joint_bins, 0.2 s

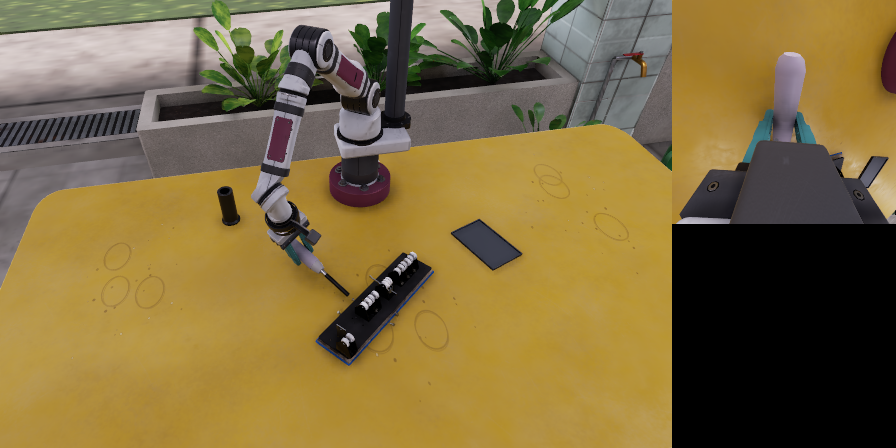R joints 37 42 103 -14 62 90, 274 -194 51, -22 22 -95, -53 79 31, 29. Camera 1053 -237 860, -73 11 -68, 18 98 -2

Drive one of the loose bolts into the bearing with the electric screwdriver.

127 130 127 129 126 129 0
